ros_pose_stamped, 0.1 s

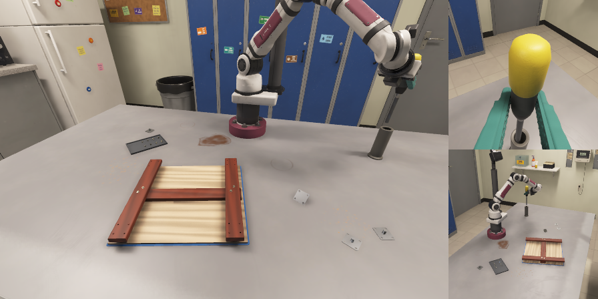R 98 490 263, -71 52 -48, 59 81 0, 29. Camera 867 158 434, -81 -26 -52, -29 96 -2
pose: {position: {x: 0.0982, y: 0.4903, z: 0.2627}, orientation: {x: -0.268, y: -0.817, z: -0.158, w: 0.486}}
gripper: {position: 0.0290}

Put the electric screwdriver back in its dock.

pose: {position: {x: 0.0907, y: 0.5010, z: 0.2347}, orientation: {x: -0.261, y: -0.819, z: -0.155, w: 0.488}}
gripper: {position: 0.0000}
